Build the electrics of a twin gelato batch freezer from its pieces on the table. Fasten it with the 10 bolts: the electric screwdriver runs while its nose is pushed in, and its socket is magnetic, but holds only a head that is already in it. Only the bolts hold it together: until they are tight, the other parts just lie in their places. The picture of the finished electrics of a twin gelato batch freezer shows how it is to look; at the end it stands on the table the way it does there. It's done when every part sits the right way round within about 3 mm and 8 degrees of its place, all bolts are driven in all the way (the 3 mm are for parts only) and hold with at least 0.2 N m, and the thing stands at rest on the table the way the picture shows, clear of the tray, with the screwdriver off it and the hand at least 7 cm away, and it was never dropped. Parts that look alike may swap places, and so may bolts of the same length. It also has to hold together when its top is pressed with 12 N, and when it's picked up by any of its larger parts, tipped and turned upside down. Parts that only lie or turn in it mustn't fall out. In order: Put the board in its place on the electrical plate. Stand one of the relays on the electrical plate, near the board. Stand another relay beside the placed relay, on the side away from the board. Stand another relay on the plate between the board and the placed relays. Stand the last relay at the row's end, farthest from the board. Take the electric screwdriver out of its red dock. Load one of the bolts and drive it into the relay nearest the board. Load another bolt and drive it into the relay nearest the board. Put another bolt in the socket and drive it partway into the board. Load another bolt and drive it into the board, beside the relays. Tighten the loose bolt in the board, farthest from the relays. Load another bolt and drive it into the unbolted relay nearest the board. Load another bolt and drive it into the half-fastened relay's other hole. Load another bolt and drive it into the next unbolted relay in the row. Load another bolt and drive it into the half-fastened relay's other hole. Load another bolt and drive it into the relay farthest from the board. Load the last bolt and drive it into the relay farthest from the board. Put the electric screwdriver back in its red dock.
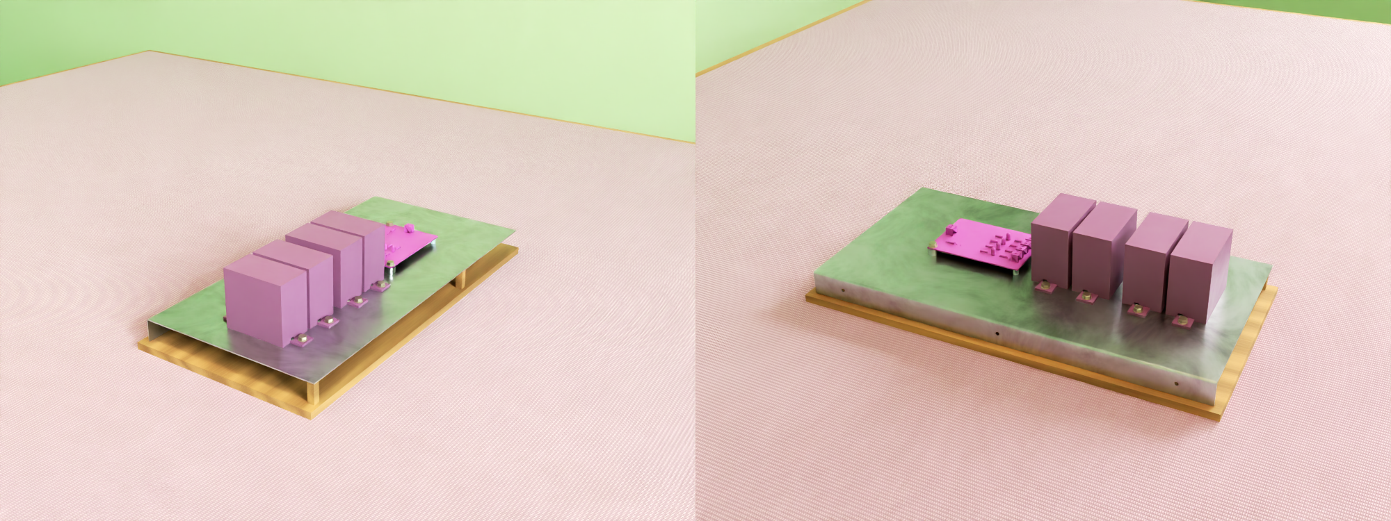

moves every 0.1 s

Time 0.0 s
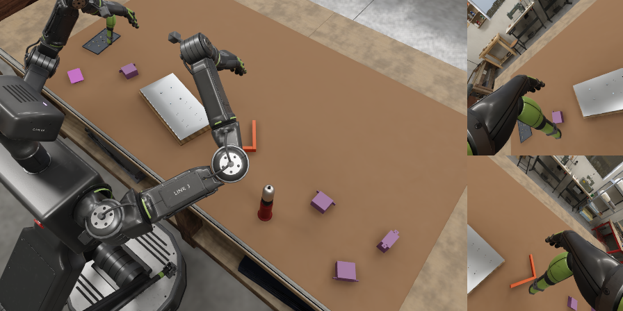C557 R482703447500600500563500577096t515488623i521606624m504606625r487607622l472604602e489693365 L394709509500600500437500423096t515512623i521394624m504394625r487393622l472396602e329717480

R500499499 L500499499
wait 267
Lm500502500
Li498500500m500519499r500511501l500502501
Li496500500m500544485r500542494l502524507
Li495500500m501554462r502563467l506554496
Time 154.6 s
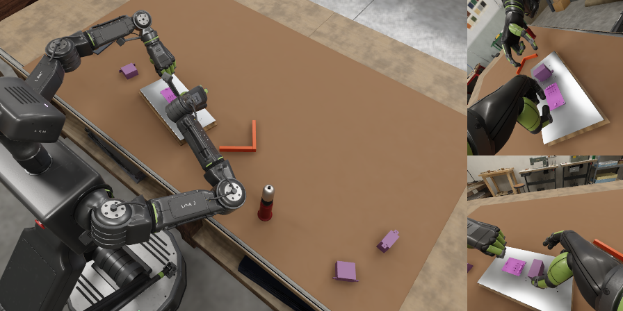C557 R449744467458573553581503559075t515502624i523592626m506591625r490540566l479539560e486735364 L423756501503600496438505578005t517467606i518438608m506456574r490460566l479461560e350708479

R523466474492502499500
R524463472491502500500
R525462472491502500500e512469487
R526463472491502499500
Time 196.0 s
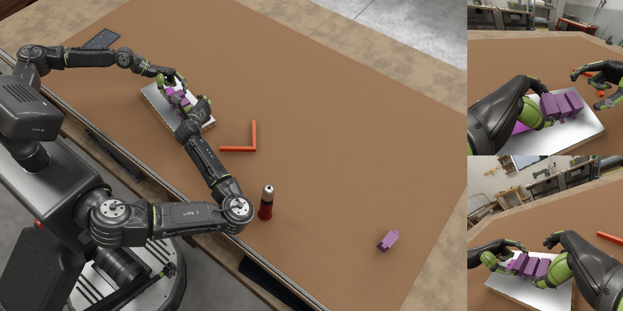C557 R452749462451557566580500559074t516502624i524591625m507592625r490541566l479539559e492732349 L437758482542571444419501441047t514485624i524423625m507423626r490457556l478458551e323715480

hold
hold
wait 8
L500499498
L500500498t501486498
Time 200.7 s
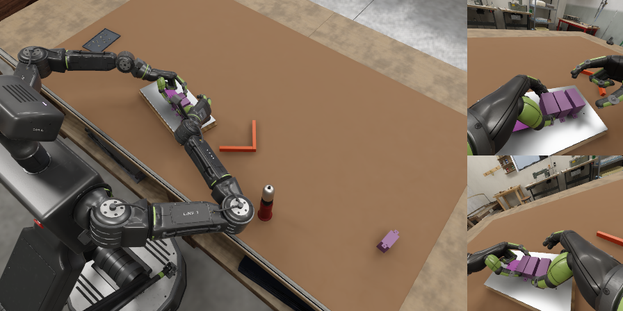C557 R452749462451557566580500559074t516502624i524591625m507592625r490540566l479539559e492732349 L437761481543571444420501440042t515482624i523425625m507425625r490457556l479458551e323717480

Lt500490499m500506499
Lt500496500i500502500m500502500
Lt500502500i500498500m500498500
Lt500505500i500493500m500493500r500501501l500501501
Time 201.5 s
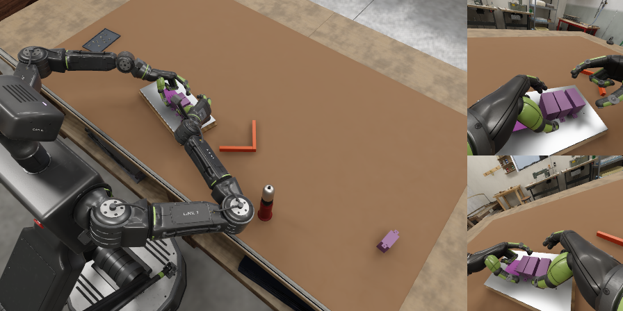C557 R452749462451557566580500559074t516502624i524591625m507592625r490540566l479539559e492732349 L437761481543571444420501440076t515499624i524408625m507408625r490459563l479460556e323717480

Lr500501504l500501504
L499496499
L499492500
L498485501
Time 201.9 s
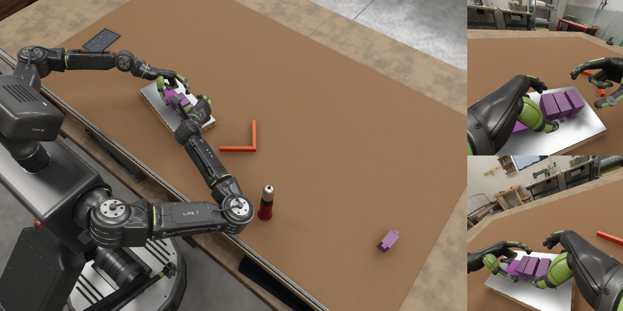C557 R452749462451557566580500559074t516502624i524591625m507592625r490540566l479539559e492732349 L437759481543571444420501440075t515498624i524408626m507408625r490460566l479461559e323716480

L497480502
L497478503
L497479503
L498483502
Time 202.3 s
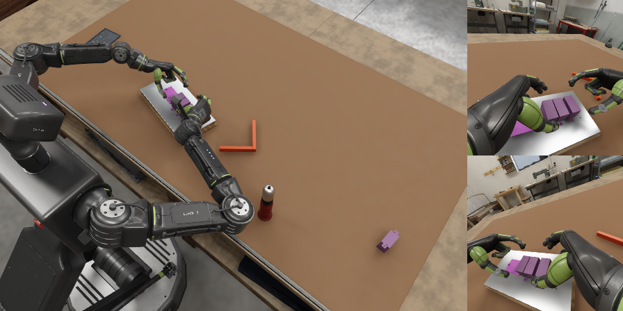C557 R451749462451557566580500559074t516502624i524591625m507592625r490540566l479539559e492732349 L436751483543571444420501440075t515498624i524408626m507408625r490460566l479461559e321713480

L499488501
L500493500
hold
hold
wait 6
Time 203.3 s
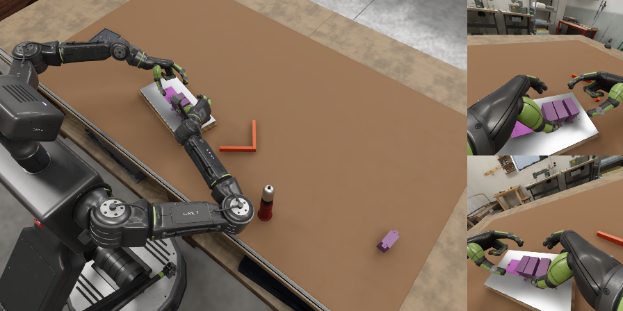C557 R452749462451557566580500559074t516502624i524591625m507592625r490540566l479539559e492732349 L436748483543571444420501440075t515498624i524408626m507408625r490460566l479461559e321712480

hold
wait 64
R499493499
R499486498
R499474499
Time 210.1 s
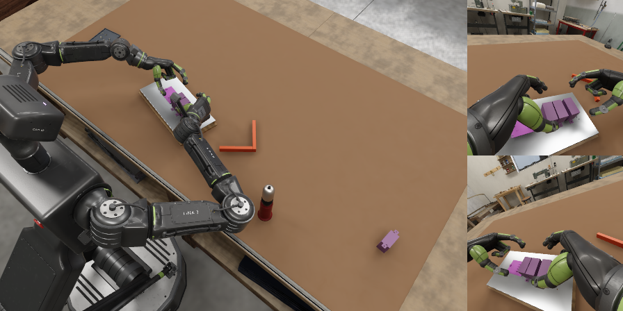C557 R451746462451557566580500559074t516502624i524591625m507592625r490540566l479539559e492730349 L436749483543571444420501440075t515498624i524408626m507408625r490460566l479461559e321712480

R500464500
R500458500e504475507
R500458499
R500465499
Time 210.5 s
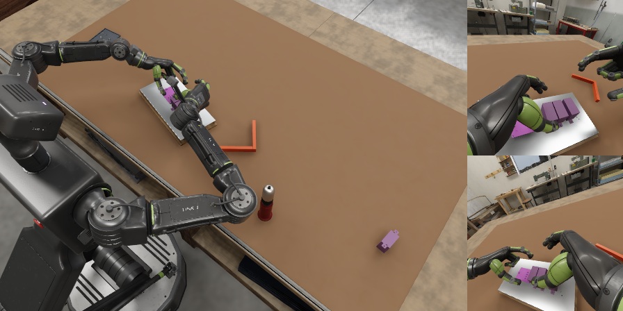C557 R451728462451557566580500559074t516502624i524591625m507592625r490540566l479539559e494721351 L436748483543571444420501440075t515498624i524408626m507408625r490460566l479461559e321712480

R500477499
R500488499
hold
Rt499500500
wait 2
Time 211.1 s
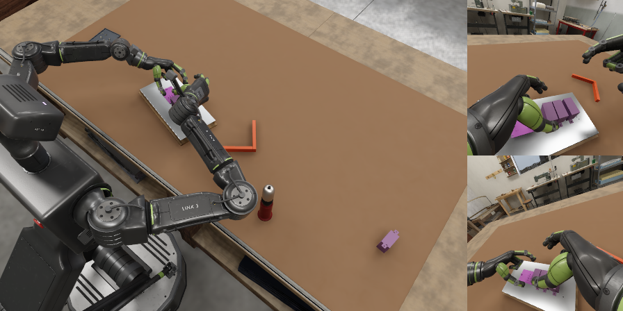C557 R451724462451557566580500560075t515502624i524591625m507592625r490540566l479539559e494718352 L436749483543571444420501440075t515498624i524408626m507408625r490460566l479461559e321712480

B500498500
B500490500
L500499498 B500480500
B500469500
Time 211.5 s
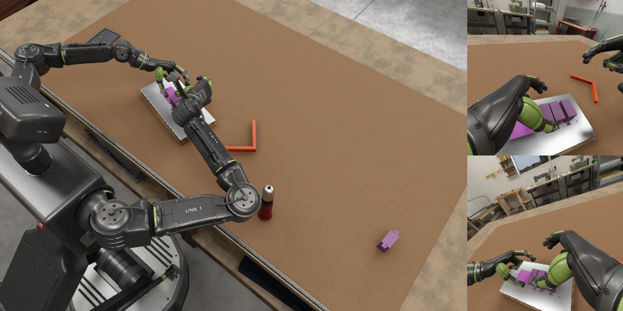C557 R455725459451557566580500559075t515502624i524591625m507592625r490540566l479539559e497718350 L439749480543571444420501440075t515498624i524408626m507408625r490460566l479461559e324712477

B500459500
B500451500
B500444500
B500439501
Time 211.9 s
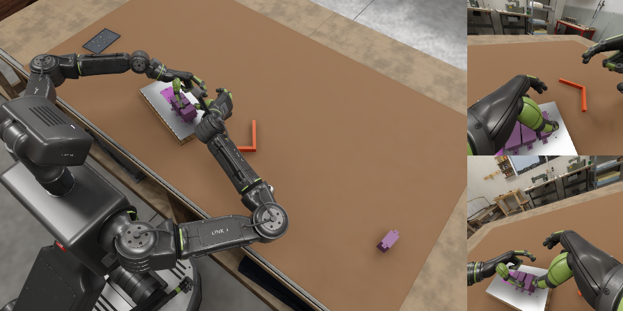C557 R473724444451557566580500559075t515502624i524591625m507592625r490540566l479539559e513718336 L457749465543571444420501440075t515498624i524408626m507408625r490460566l479461559e340712465

B500435501
B500433500
B500432500
B500434500
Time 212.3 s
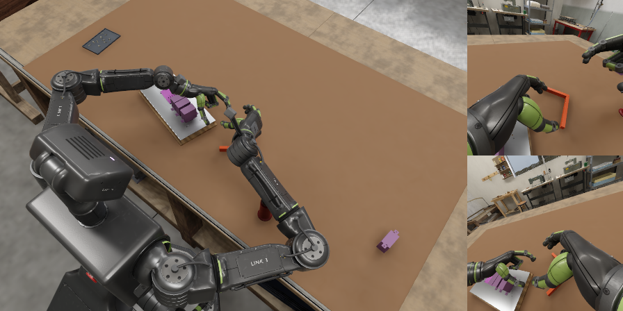C557 R495724426451557566580500560075t515502624i524591625m507592625r490540566l479539559e535718319 L480749447543571444420501440075t515498624i524408626m507408625r490460566l479461559e362712446

B500437500
B500442500
B500449501
B500457501
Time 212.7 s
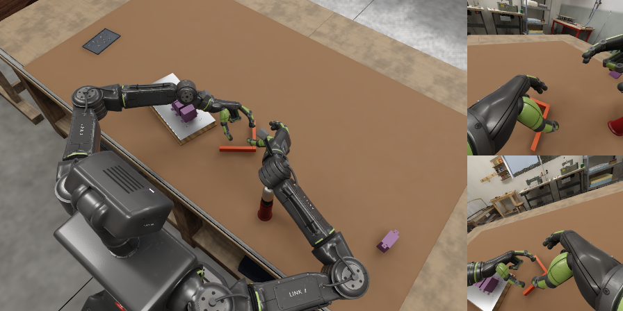C557 R514724411451557566580500560075t515502624i524591625m507592625r490540566l479539559e555718303 L498749432543571444420501440075t515498624i524408626m507408625r490460566l479461559e381712430

B500466500
B500476500
B500487500
hold
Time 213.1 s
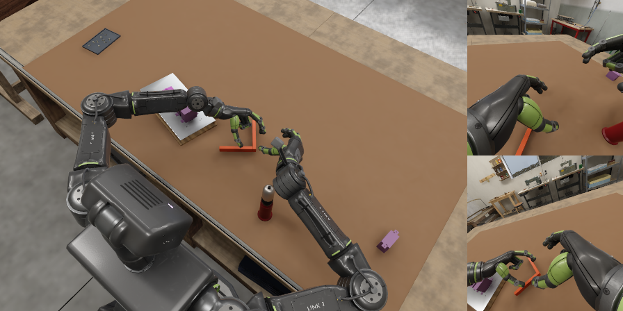C557 R521724405451557566580500560075t515502624i524591625m507592625r490540566l479539559e564718296 L505749426543571444420501440075t515498624i524408626m507408625r490460566l479461559e390712423

hold
hold
hold
hold
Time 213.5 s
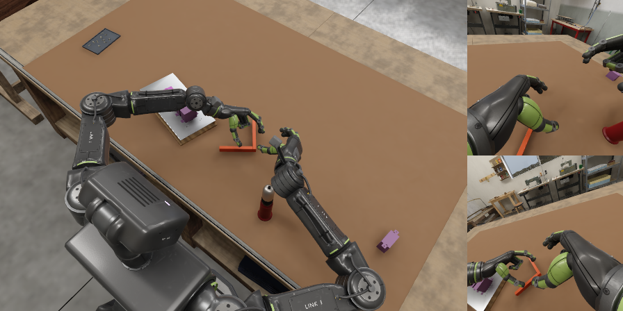C557 R520724406451557566580500560075t515502624i524591625m507592625r490540566l479539559e564718296 L504749427543571444420501440075t515498624i524408626m507408625r490460566l479461559e390712423

hold
hold
hold
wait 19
R502500497499500499500
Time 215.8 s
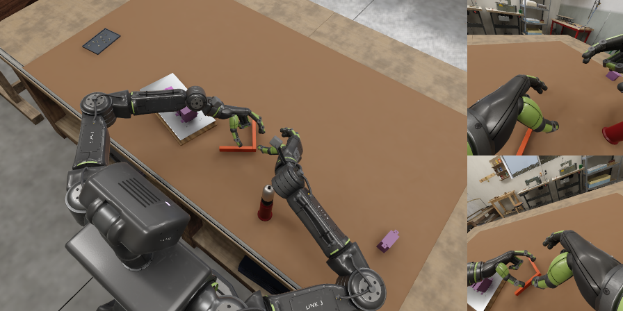C557 R521724406451557566580500560075t515502624i524591625m507592625r490540566l479539559e564718296 L505749427543571444420501440075t515498624i524408626m507408625r490460566l479461559e390712423

R506501495497500497500
R512501491494500495500
R518502488491500492500
R523503485489499490500
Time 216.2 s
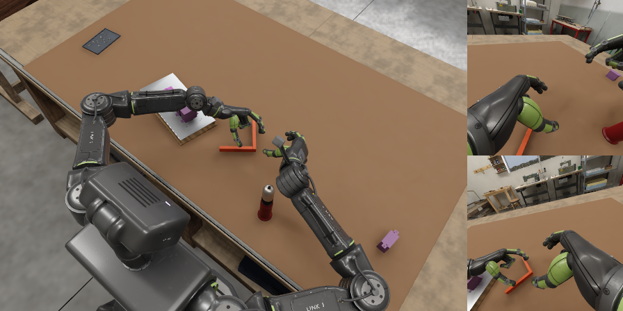C557 R524726403454564562580500560075t515502624i524591625m507592625r490540566l479539559e565715294 L505749427543571444420501440075t515498624i524408626m507408625r490460566l479461559e390712423

R526505483487499488500
R527506482486500488500t500495500i500505500m500505500
R526506482486500488500
R526506481486499487500e501484493
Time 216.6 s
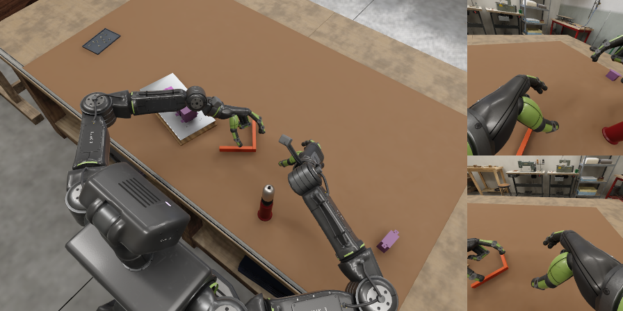C557 R538729395468583546579497561082t515498624i524595625m507595625r490540566l479539559e566709290 L505749427543571444420501440075t515498624i524408626m507408625r490460566l479461559e390712423

R526506480486499487500 Le501500500
R527505480486500488500e501488494
R527509480485500488500 Le500504500
R527504482486499487500e500489496
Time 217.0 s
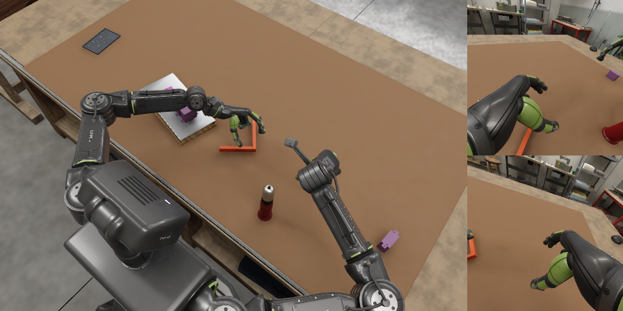C557 R549733387482594529578496562084t515497624i524596625m507596625r490540566l479539559e566704287 L505749427543571444420501440075t515498624i524408626m507408625r490460566l479461559e390711423

R526510481485499488500
R526506481486499488500
R527508481486499488500
R527509481486500488500
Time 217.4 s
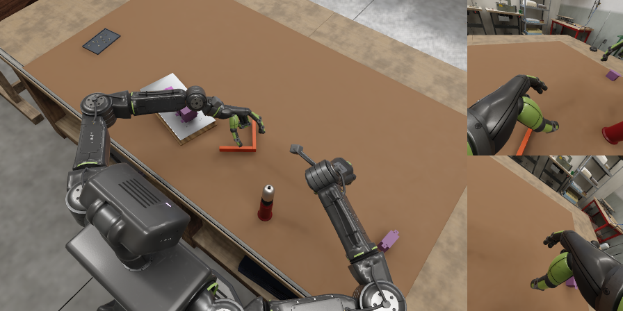C557 R562737377502600505576495565084t515497624i524596625m507596625r490540566l479539559e566701285 L505748427543571444420501440075t515498624i524408626m507408625r490460566l479461559e390713423

R526508482486500488500
R525507483486499488500
R526507483486499488500e499494502
R527508482485500488500
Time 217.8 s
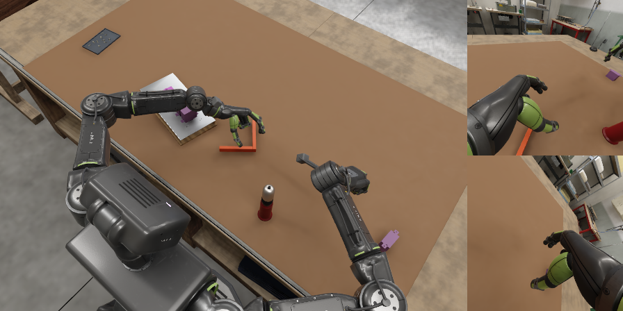C557 R573741370517598487575495566084t515497624i524596625m507596625r490540566l479539559e566700285 L505749427543571444420501440075t515498624i524408626m507408625r490460566l479461559e390713423

R527509481485499488500
R527510481486499488500
R526510481486499488500
R526510481485500488500
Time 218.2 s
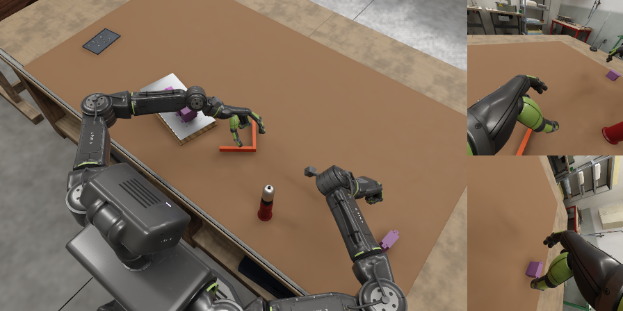C557 R588745360536586465573497568084t515497624i524596625m507596625r490540566l479539559e566700285 L505749426543571444420501440075t515498624i524408626m507408625r490460566l479461559e390713423

R526510482485500488500
R526513483486500489500e500501502
R525516483488499490500
R520518486491499492500
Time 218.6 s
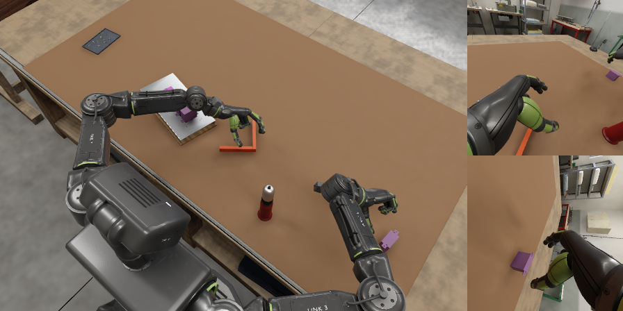C557 R598750353548572450573499568084t515497624i524596625m507596625r490540566l479539559e566701285 L505748427543571444420501440075t515498624i524408626m507408625r490460566l479461559e390712423

R514523488494500495500
R508521492497500497500
R504515494
R501508497
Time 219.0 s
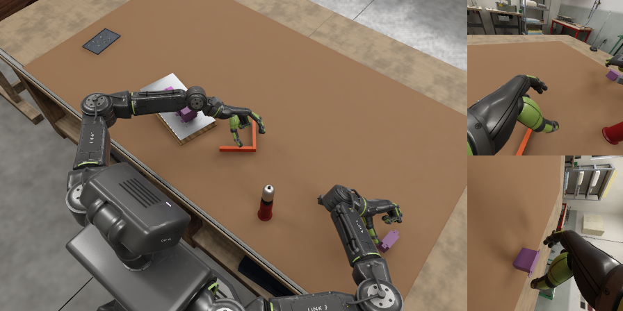C557 R604759349553564444573500569084t515497624i524596625m507596625r490540566l479539559e566705285 L505749427543571444420501440075t515498624i524408626m507408625r490460566l479461559e390712423

R500503498
hold
hold
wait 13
R500500499
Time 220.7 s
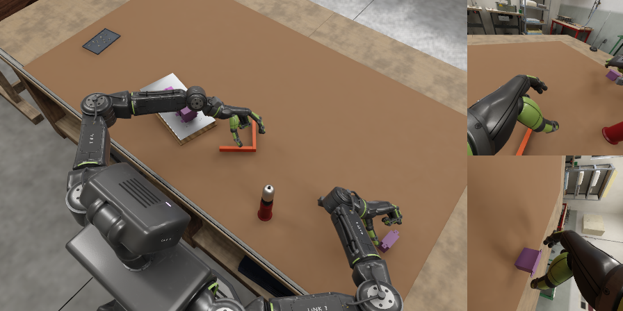C557 R605760348553564445572500569084t515497624i524596625m507596625r490540566l479539559e566706285 L505749426543571444420501440075t515498624i524408626m507408625r490460566l479461559e390712423

R500503498
R502507496
R504511494
R504514493
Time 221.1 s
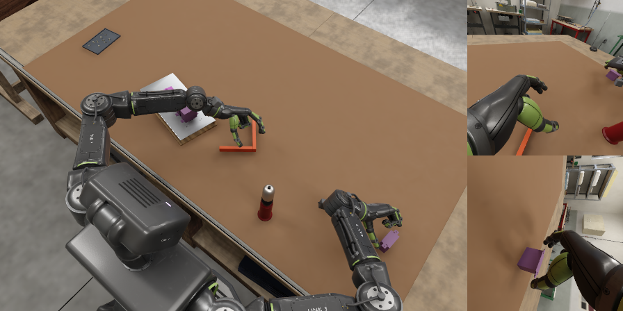C557 R606764347553564445572500569084t515497624i524596625m507596625r490540566l479539559e567707284 L505749427543571444420501440075t515498624i524408626m507408625r490460566l479461559e390712423

R503515494
R502514496e500503501
R500511497
R499508499
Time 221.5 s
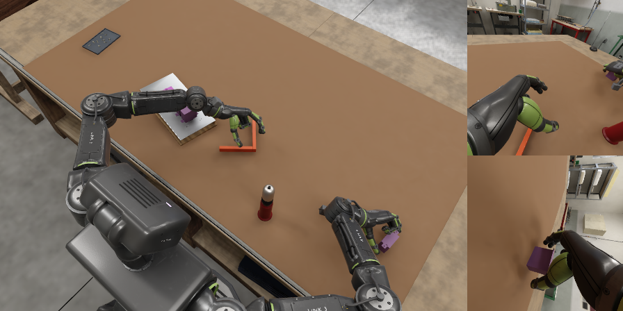C557 R607770345553564445573500569084t515497624i524596625m507596625r490540566l479539559e567709284 L505749426543571444420501440075t515498624i524408626m507408625r490460566l479461559e390713423

R499505499
R500502499
hold
hold
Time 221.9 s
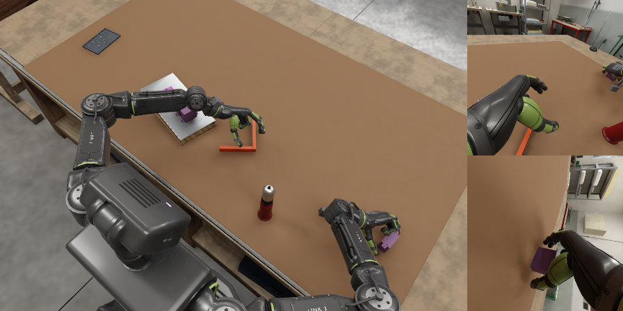C557 R607772345553564445572500569084t515497624i524596625m507596625r490540566l479539559e567710284 L505749426543571444420501440075t515498624i524408626m507408625r490460566l479461559e390713423

Rt500506500i500494500m500495500
hold
Rt500506500i500494500m500495500
Rt500506500i500494500m500495500
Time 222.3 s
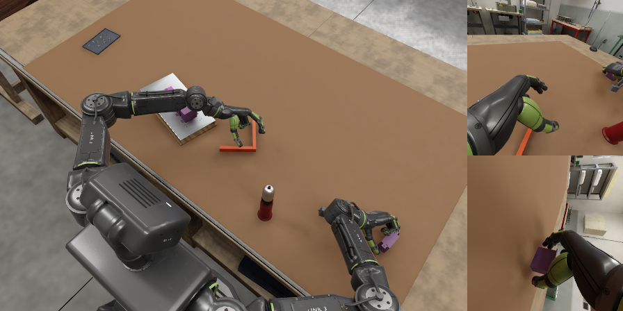C557 R607772345553564445572500569072t515503624i524589625m507591625r490540566l479539559e567710284 L505749427543571444420501440075t515498624i524408626m507408625r490460566l479461559e390713423

Rt500506500i500494500m500495500
Rt500506500i500494500m500495500
Rt500505500i500494500m500495500
Rt500505500i500495500m500495500
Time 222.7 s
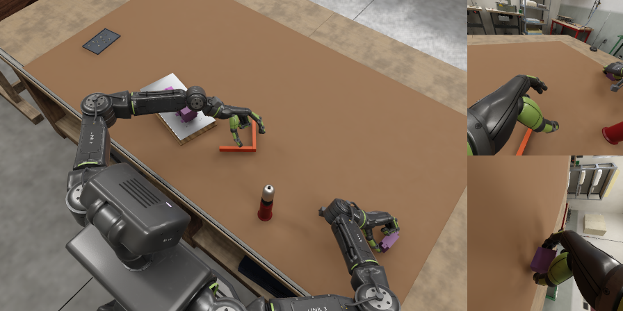C557 R607772345553564445572500569057t515511624i524581625m507584625r490540566l479539559e567710284 L505749426543571444420501440075t515498624i524408626m507408625r490460566l479461559e390713423

Rt500504500i500495500m500495500
Rt500504500i500495500m500495500
Rt500504500i500501500m500495500
Rt500499500i500502500m500495500
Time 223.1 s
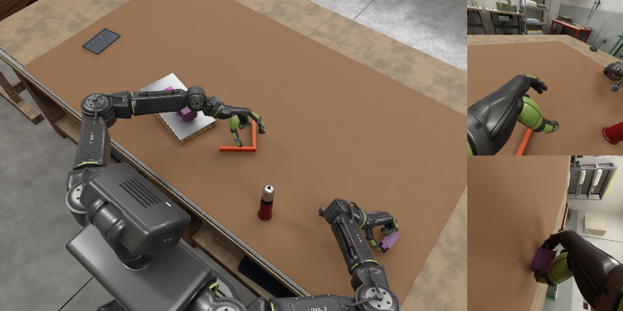C557 R607772345553564445572500569050t515514624i524578625m507579625r490540566l479539559e567710284 L505749427543571444420501440075t515498624i524408626m507408625r490460566l479461559e390713423

Rt500499500m500498500
Rt500505500i500497500
Rt501511499i499494500m499496499r500500497l500500498
Rt501514498i499492499m499494498
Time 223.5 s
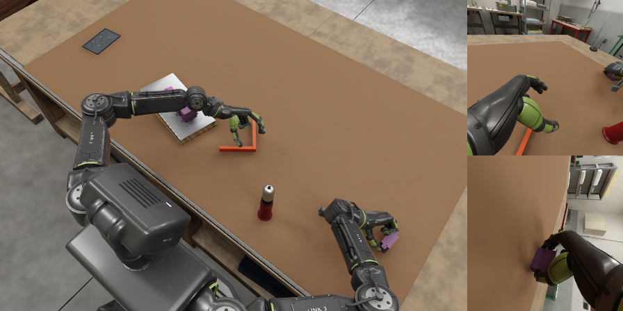C557 R607772345553564445572500569048t515515624i523578625m506578626r490541564l479539558e567710284 L505749426543571444420501440075t515498624i524408626m507408625r490460566l479461559e390713423

Rr500500497l501500497
Rt501513498i500493499m500492498r500500497
Rl501501498
Rr500500497l500500498
Rl500500498
Rt500513499r500501497l500500498
Rl500501498
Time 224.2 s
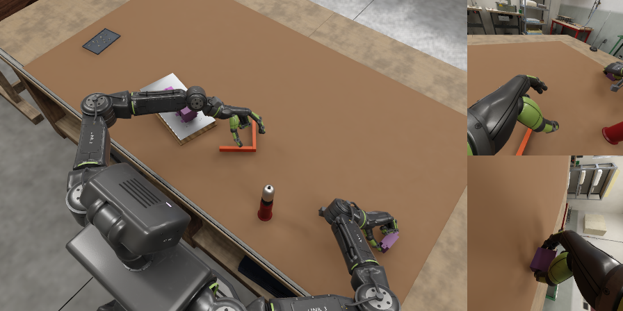C557 R607772345553564445572500569047t515515624i524577625m506577625r490541558l479540553e567710284 L505749426543571444420501440075t515498624i524408626m507408625r490460566l479461559e390713423

R499497500r500501498l500501498
R500495500r500501498
R500491500501500501500m500493499l500501499
R500488499502500502500r500501499
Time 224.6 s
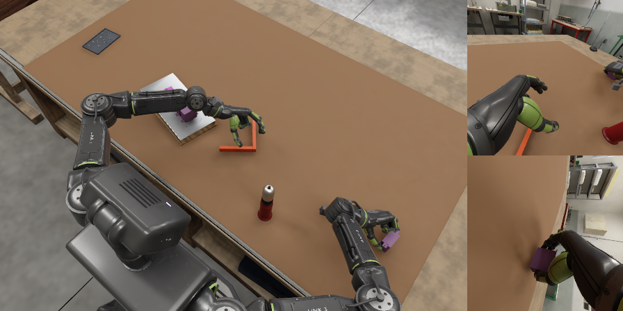C557 R607769346552565445572500569047t515515625i524577625m506577625r490542556l479541551e567709283 L505749427543571444420501440075t515498624i524408626m507408625r490460566l479461559e390713423

R499487499504500504500
R500488498506500506500
R501490498509500508500
R501492498511500510500
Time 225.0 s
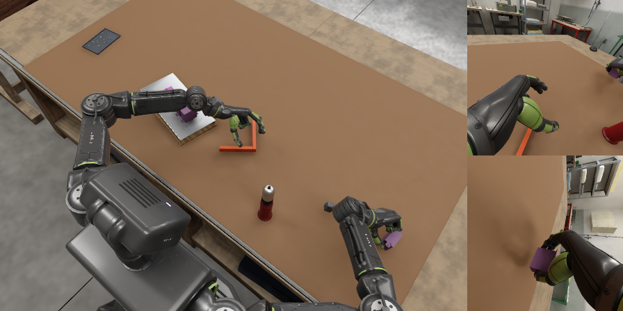C557 R607766345547574451573500569047t515515625i524577625m507577625r490542556l479542551e567707278 L505749426543571444420501440075t515498624i524408626m507408625r490460566l479461559e390713423

R501495498513500512500
R501497497514500513500
R502499497514500513500
R502498497514500512500e498498481
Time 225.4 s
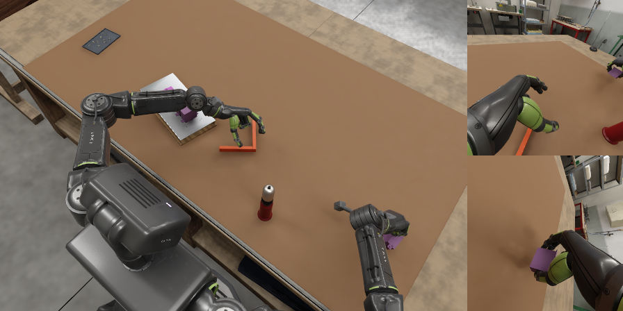C557 R608766345529591470572500569047t515515625i524577625m507577626r490542556l479542551e567707269 L505749426543571444420501440075t515498624i524408626m507408625r490460566l479461559e390713423

R502498497514500512500
R501498497514500513500
R501500497513500513500
R501498497514500512500
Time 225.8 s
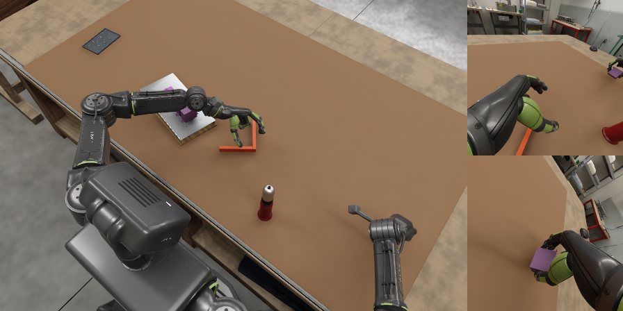C557 R608766345511599489572500569047t515515625i524577625m507577626r490542556l479542551e566707261 L505749426543571444420501440075t515498624i524408626m507408625r490460566l479461559e390712423

R501499497514500513500t501514498
R502499497514500513500
R502500497514500513500
R501499497514500513500
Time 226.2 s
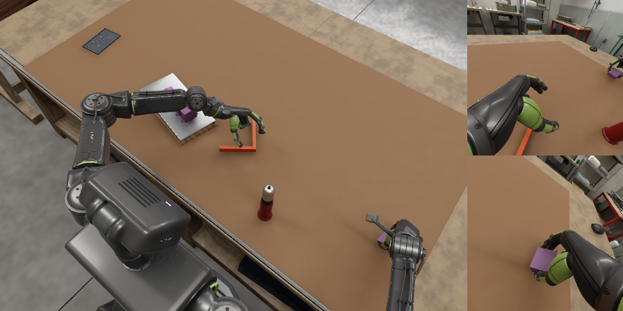C557 R608766345494600507572500569047t515515625i524577625m507577626r490542556l479542551e564709254 L505749426543571444420501440075t515498624i524408626m507408625r490460566l479461559e390712423

R501499497514500512500
R501499497514501512500
R501500497513501513500
R501501498513500513500
